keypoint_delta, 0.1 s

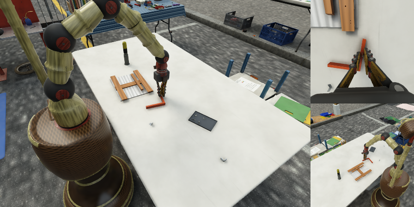R 35 775 947, -1 100 1, 87 0 49, 12. Base. Camera 814, 0 68 74, 100 1 0

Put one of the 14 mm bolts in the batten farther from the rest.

R504499492493500514493500516 B500500500
